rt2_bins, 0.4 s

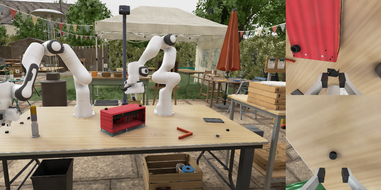R 423 -801 821, 0 0 -100, 34 94 0, 32. L 255 62 958, 22 3 -97, -79 -58 -20, 21. Camera 1767 -81 1281, -97 14 -19, 13 99 2

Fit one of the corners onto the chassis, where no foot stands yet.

0 128 128 128 128 128 128 152 132 129 112 127 133 131 195
